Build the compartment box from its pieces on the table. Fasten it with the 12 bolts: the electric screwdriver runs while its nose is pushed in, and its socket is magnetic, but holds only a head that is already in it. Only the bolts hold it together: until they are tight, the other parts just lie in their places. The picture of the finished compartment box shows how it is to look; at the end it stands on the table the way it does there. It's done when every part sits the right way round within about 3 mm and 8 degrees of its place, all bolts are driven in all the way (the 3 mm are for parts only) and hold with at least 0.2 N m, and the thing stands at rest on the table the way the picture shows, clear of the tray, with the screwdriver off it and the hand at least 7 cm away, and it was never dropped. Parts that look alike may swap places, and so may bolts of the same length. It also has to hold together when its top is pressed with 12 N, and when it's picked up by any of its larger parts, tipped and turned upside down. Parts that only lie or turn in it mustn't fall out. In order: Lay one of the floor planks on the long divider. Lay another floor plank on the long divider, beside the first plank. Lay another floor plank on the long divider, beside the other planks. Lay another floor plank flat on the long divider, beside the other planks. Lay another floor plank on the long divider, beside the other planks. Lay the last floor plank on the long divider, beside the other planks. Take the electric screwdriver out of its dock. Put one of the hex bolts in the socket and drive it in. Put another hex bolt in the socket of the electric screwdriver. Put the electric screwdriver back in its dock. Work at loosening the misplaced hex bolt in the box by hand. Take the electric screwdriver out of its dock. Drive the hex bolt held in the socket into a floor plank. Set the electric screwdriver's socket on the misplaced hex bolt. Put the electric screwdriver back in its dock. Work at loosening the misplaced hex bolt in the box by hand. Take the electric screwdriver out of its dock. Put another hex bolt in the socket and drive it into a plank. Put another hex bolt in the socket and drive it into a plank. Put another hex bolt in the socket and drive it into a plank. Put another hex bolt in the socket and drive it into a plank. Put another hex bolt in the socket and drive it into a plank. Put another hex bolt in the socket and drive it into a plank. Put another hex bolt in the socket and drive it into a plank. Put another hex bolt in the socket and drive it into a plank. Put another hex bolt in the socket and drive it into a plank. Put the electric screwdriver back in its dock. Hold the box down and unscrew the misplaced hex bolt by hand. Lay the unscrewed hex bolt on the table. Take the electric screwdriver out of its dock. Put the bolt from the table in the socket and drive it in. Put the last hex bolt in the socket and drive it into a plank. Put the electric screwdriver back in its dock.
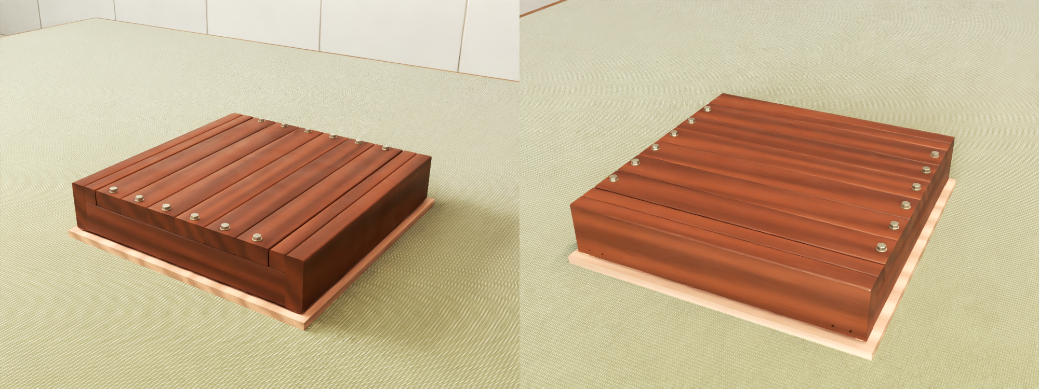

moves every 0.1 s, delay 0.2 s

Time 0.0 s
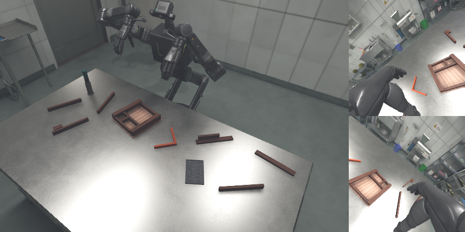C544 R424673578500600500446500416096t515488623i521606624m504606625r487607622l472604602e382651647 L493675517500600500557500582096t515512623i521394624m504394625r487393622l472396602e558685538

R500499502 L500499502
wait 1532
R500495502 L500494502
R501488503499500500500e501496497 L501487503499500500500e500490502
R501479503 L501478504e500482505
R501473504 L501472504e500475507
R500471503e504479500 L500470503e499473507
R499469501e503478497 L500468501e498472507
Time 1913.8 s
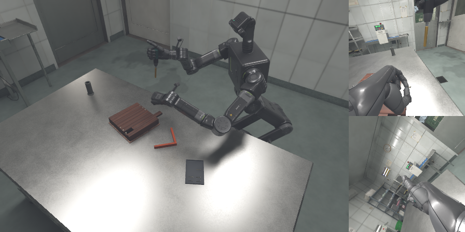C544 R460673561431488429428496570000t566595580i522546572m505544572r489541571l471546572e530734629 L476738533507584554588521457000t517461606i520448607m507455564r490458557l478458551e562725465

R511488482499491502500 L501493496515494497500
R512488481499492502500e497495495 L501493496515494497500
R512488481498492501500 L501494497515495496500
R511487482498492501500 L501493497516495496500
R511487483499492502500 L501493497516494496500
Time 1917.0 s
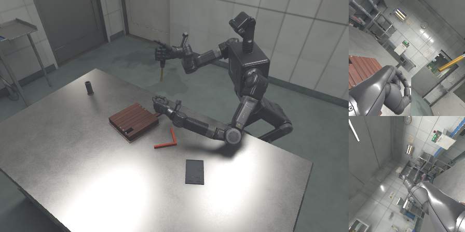C544 R480654527475475406404492528000t566595580i522546572m505544572r489541571l471546572e527724617 L476726527490505599598515510000t518461606i519448607m507455564r490458557l478458551e580747468

hold
Lt500498500
hold
hold
hold
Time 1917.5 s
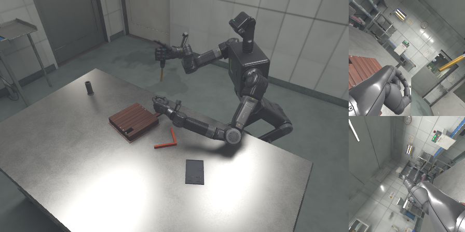C544 R480654527475475406404492528000t566595580i522546572m505544572r489541571l471546572e527724617 L476726527490505599598515510000t518461606i519448607m507455564r490458557l478458551e580747468

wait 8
R502503500501497501500 L501497501
R503511498501492502500 L501496502
R503520496501487503500 L501495502
R504525496501483503500e500507527 L502495502
R504526497501483503500 L502495502
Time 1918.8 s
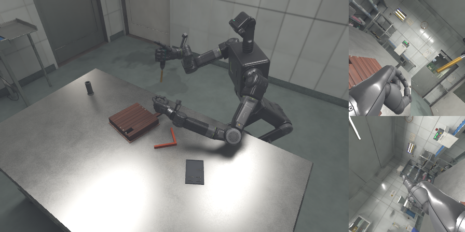C544 R480656526480475405403491523000t566595580i522546572m505544572r489541571l471546572e527726619 L476726527489505599598515510000t518460606i519448607m507455564r490458557l478458551e579747467

R504524497500486503500e499500525 L502496502
R503519497500490502500i500500497
R503512499501494501500
R502506500 L501498501
hold
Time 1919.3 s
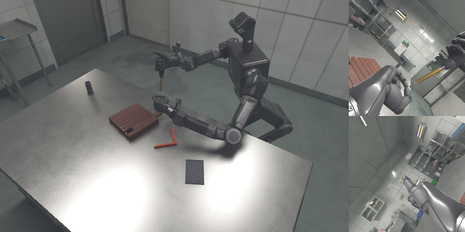C544 R482668523504475403401486499000t565595580i522546572m505544572r489541571l471546572e527728630 L476724528489505599598515510000t518461606i519448607m507455564r490458557l478458551e579746467

hold
hold
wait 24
L501498502500501500500
L502497502500503499500
L502496502499504499500
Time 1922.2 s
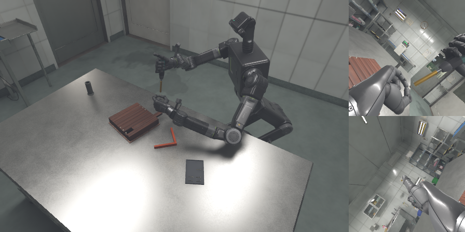C544 R483671523508476403401486496000t565595580i522545572m505544572r489541571l471546572e527728631 L476724528490505599598515510000t518461606i519448607m507455564r490458557l478458551e579746467

L502496501499505499500
L501496501499505499500
L501495501500505499500
L501496502500504499500
L501496502499503499500e495494499
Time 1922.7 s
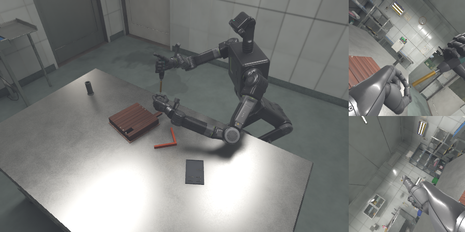C544 R483671523508476403401486496000t565595580i522545572m505544572r489541571l471546572e527728631 L477723528497506600599513502000t518460606i519448607m507455564r490458557l478458551e577745467

L501496502499502500500
R501498502500500501500 L501497501500501500500
hold
hold
hold
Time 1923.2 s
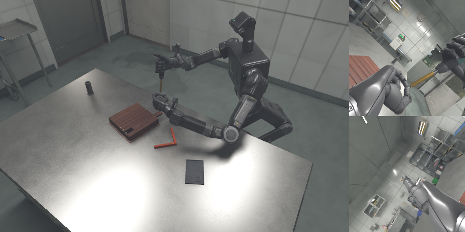C544 R483671523508476403401485496000t565595580i522545572m505544572r489541571l471546572e527728631 L477722528502506600599512498000t518460606i519448607m507455564r490458557l478458551e575743467

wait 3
L501497501
L502495502t499498500
L502494502
L501496502
hold
Lt501496498i500502500l500500501
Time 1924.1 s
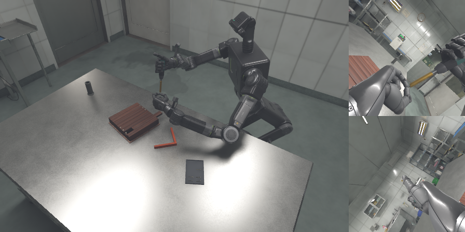C544 R483671523508476403401485496000t565595580i522545572m505544572r489541571l471546572e527728631 L477721529502506600599512498000t517460606i519447607m507455564r490458557l478458551e575742467

L501500501
L501501501
L500504500t501497498i501503499l501500500
L500505499
L500508498
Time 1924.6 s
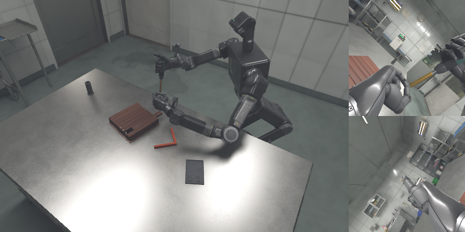C544 R483671523508476403401485496000t565595580i522545572m505544572r489541571l471546572e527728631 L477721529502506600599512498000t517459606i519449607m507455564r490457557l478458552e575743467

L501509498
L501509499
L500506500
L500503500
hold
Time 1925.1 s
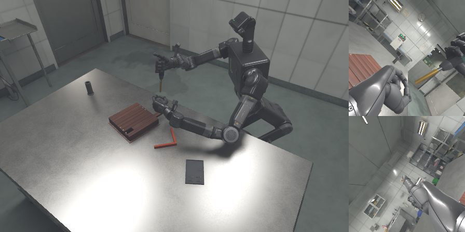C544 R483671523508476403401485496000t565595580i522545572m505544572r489541571l471546572e527728631 L477725527502506600599512498000t518459606i520449607m507455564r490457557l478458552e576745468

hold
hold
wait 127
R502493502
R502485504
R503479506
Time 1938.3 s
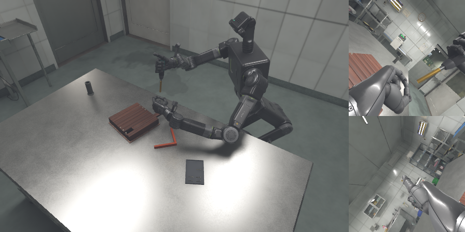C544 R483671523508476403401485496000t565595580i522545572m505544572r489541571l471546572e527728631 L476727527502506600599512498000t518459606i520449607m507455564r490457557l478458552e576745469

R503479507
R503484506
R502492504
hold
hold
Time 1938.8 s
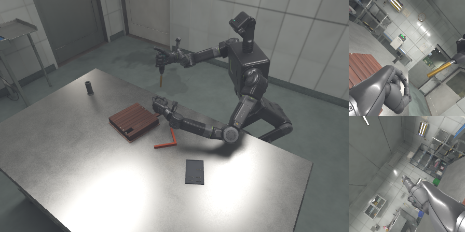C544 R483663525508476403401485496000t565595580i522545572m505544572r489541571l471546572e525723633 L476727527502506600599512498000t518459606i520449607m507455564r490457557l478458552e576745469

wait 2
B502495506
B505487515
B510477526
B514468536
B518459546
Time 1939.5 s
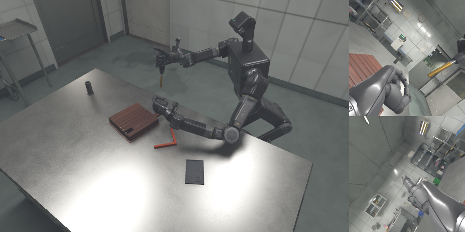C544 R484663524510476403401485494000t565595580i522545572m505544572r489541571l471546572e523723633 L477727526500506600599512500000t518459606i520449607m507455564r490457557l478458552e577745470

B521452555
B524447562
B526443567
B528439570
B529438572
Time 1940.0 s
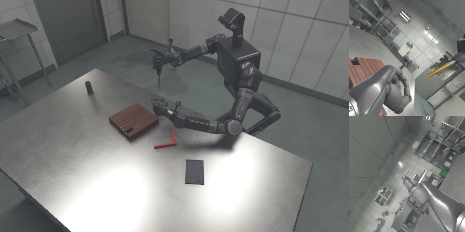C544 R481663522526476407404485477000t565595580i522545572m505544572r489541571l471546572e501723636 L474727522482506598598512517000t518459606i520449607m507455564r490457557l478458552e583745484

B529438572
B528439571
B527442567
R502498501 B524447562
Rr500500497 B522452556
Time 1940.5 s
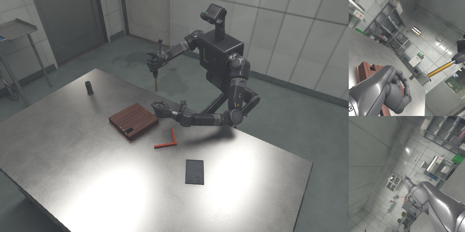C544 R479663516550476417414485452000t565595580i522545572m505544572r489541571l471546572e469723631 L472727515457506590590512542000t518459606i520449607m507455564r490457557l478458552e587745507

B518459546
B514467537
B510476528
B506485517
B502493508
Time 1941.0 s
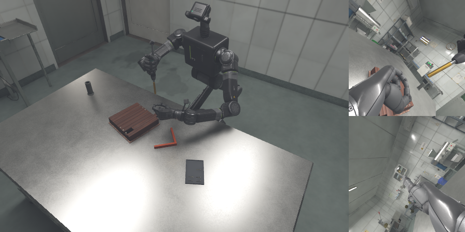C544 R478663512565475428424485436000t565595580i522545572m505544572r489541571l471546572e446723622 L472727509440507580580512559000t518459606i520449607m507455564r490457557l478458552e587745523

B498494507
B495486515
B492475527
B490465538
B488457546
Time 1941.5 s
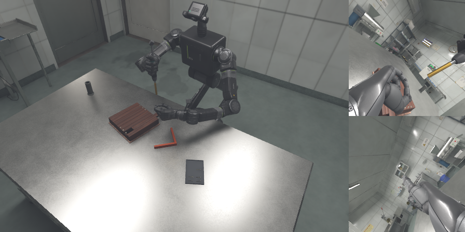C544 R482663511569476432428485432000t565595580i522545572m505544572r489541571l471546572e442723621 L475727508436506577577512563000t518459606i520449607m507455564r490457557l478458552e588745529

B486450554
B484443562
B483438567
B483435569
B483433572
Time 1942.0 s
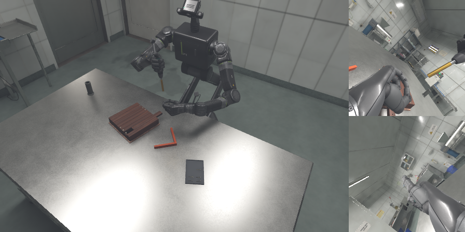C544 R490663520579476443439485422000t565595580i522545572m505544572r489541571l471546572e433723622 L484727516425506566566512574000t518459606i520449607m507455564r490457557l478458552e593745558

B483434572
B483435570
B483438567
B484444561
L500499501 B486450554
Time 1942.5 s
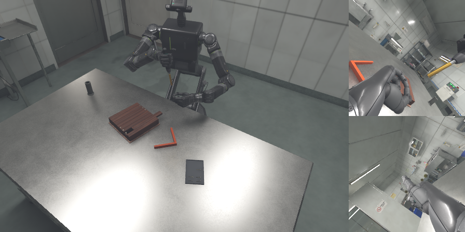C544 R503663539592476468464485408000t565595580i522545572m505544572r489541571l471546572e421723621 L498727533409506542542512590000t518459606i520449607m507455564r490457557l478458552e592745601

B488457546
B490465538
B492474528
B495485517
hold
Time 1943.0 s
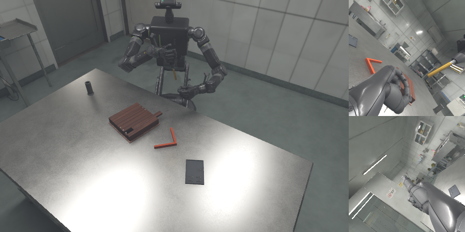C544 R507663553596475485481485403000t565595580i522545572m505544572r489541571l471546572e412723618 L504727546403506525526512596000t518459606i520449607m507455564r490457557l478458552e583745631

hold
hold
hold
hold
hold
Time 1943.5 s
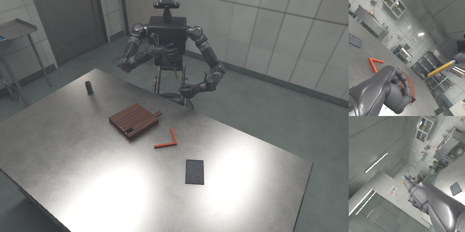C544 R509663555596476489485485402000t565595580i522545572m505544572r489541571l471546572e411723617 L506727549402506521521512597000t518459606i520449607m507455564r490457557l478458552e582745635

hold
hold
hold
hold
hold
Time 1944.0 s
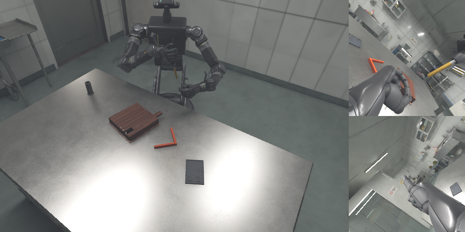C544 R508663556596476489485485402000t565595580i522545572m505544572r489541571l471546572e411723617 L505727549402506521521512597000t518459606i520449607m507455564r490457557l478458552e582745635

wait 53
R492500502500503501500 L498499501500499497500t501498499i500501499m500501502r500501501l501501501
R484502502501506501500 L497500501500499493500t500501499i499497500m500501505r500500503l500500503
R477503503502509501500 L496500500499498489500t500504500i499494501m500500506r500501504l500501504
R473504503502511501500 L495501500499498487500t500505500i499494501m500500506
R471504503502512501500 L494502500499497484500m500501505r500500502l501502504
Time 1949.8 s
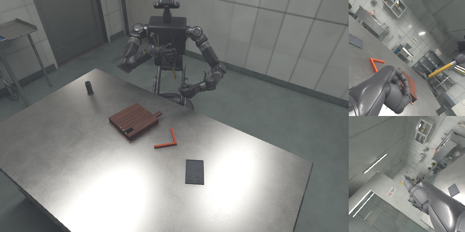C544 R506664556596476485481486403000t565595580i522545572m505544572r489541571l471546572e410725618 L505727549403510520521511597000t518460606i520448607m507456566r490458559l479459553e583743635

R470504503503513501500e491510508 L493503499499497482500r500500502
R468504503503513501500i500500497 L492503499499496481500r500500502l500501503
R466504502503514502500 L491503499499496481500r500500502
R465505502503514502500e489507508 L492503499499496481500r500500502
R464505503503515502500 L491503499499497481500
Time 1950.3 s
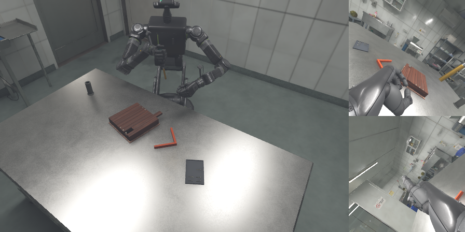C544 R491667556591479463461490409000t565595580i522545572m505544572r489541571l471546572e406731623 L502730548409538515519506598000t518464606i519442608m507457574r490459563l479461559e589733631

R463505504502514501500e487506509 L492504499499496481500r500501501
R462506504503514501500 L491503499499496481500
R463507503503514502500 L491503499499496481500r500501501
R464507502503515502500e489504508 L491503499499497481500
R464508502503515502500 L492504499499497481500
